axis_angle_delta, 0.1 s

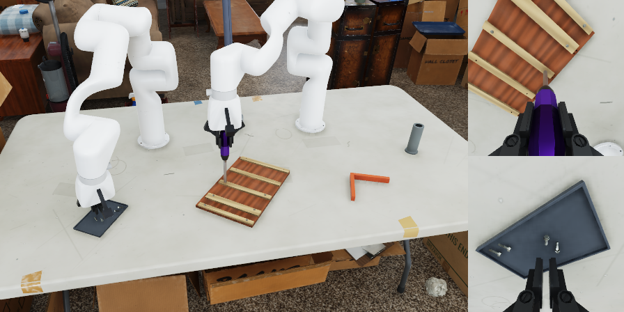R 488 -503 51, -26 -12 -96, 41 -91 0, 7. L 401 -95 188, 3 -1 -100, 1 -100 1, 27. Camera 1471 -266 861, -81 15 -56, 18 98 0

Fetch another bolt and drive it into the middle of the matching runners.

right position: 0.5 0.2 -0.7; rotation: 0.00 -0.03 -1.00 0.4; gripper: 0.9
left position: -0.1 0.1 -0.6; gripper: 0.2
